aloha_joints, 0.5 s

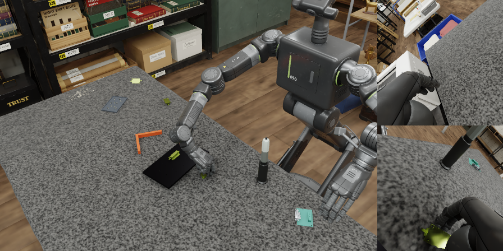R joints 74 14 -94 37 123 -77 -105, 533 -94 16, 0 -1 -100, -48 88 -1, 20, tips 14 24 124, 24 59 125, 6 59 126, -10 42 59, -21 40 54. L joints 60 68 -28 89 69 -85 9, 509 480 315, -1 0 -100, -100 0 1, 96, tips 15 12 123, 21 -106 124, 4 -106 125, -13 -107 122, -28 -104 102. Torso joints 295. Base. Camera 1225 799 1155, -45 -65 -61, -80 60 -5
[1.053, 1.181, -0.483, 1.552, 1.211, -1.481, 0.159, 1.00, 0.015, 0.012, 0.123, 0.021, -0.106, 0.124, 0.004, -0.106, 0.125, -0.013, -0.107, 0.122, -0.028, -0.104, 0.102, 1.290, 0.239, -1.638, 0.651, 2.151, -1.344, -1.825, 0.21, 0.014, 0.024, 0.124, 0.024, 0.059, 0.125, 0.006, 0.059, 0.126, -0.010, 0.042, 0.059, -0.021, 0.040, 0.054, 0.295, 0.000, 0.000, 0.000]

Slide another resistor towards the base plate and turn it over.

[1.052, 1.181, -0.483, 1.552, 1.210, -1.481, 0.160, 1.00, 0.015, 0.012, 0.123, 0.021, -0.106, 0.124, 0.004, -0.106, 0.125, -0.013, -0.107, 0.122, -0.028, -0.104, 0.102, 1.291, 0.236, -1.639, 0.647, 2.150, -1.345, -1.824, 0.35, 0.015, 0.017, 0.124, 0.024, 0.070, 0.125, 0.006, 0.070, 0.126, -0.010, 0.041, 0.061, -0.021, 0.040, 0.055, 0.295, 0.000, 0.000, 0.000]
